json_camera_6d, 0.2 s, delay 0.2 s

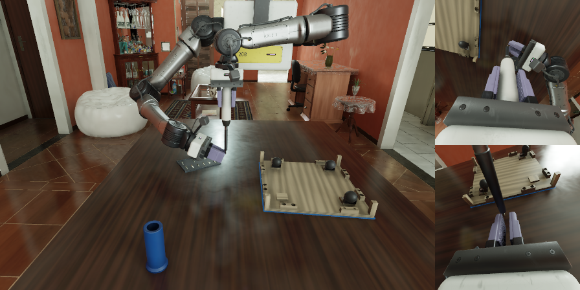R 10 36 896, 91 41 -1, -18 38 -91, 11. L 28 -133 820, 0 92 39, -100 0 1, 30. Base. Camera 466, 1 -92 -39
{"right": {"position": [0.010, 0.036, 0.896], "rotation": [0.370, -0.829, -0.420, -0.182, 0.378, -0.908], "gripper": 0.011}, "left": {"position": [0.028, -0.133, 0.820], "rotation": [-0.014, 0.391, -0.920, -1.000, -0.003, 0.014], "gripper": 0.030}, "base": [0.000, 0.000, 0.000]}

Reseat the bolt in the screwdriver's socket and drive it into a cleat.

{"right": {"position": [0.010, 0.036, 0.896], "rotation": [0.371, -0.829, -0.419, -0.182, 0.378, -0.908], "gripper": 0.011}, "left": {"position": [0.025, -0.137, 0.822], "rotation": [-0.014, 0.366, -0.931, -1.000, -0.019, 0.007], "gripper": 0.001}, "base": [0.000, 0.000, 0.000]}
